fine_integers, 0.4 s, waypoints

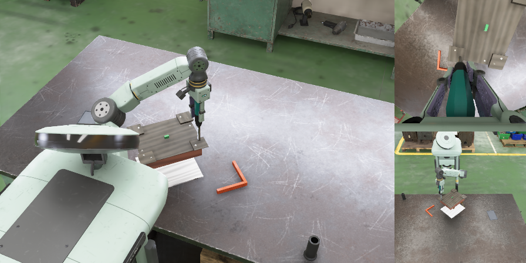R 701 -58 327, 0 -1 -100, 60 80 0, 27. Base. Camera -470 -560 1448, 67 29 -69, 39 -92 -1
70054,-5835,32653,9847,29789,-101,2670,0,0,0

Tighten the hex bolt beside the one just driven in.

69995,-5855,33377,9782,29801,-92,32,1,1,0
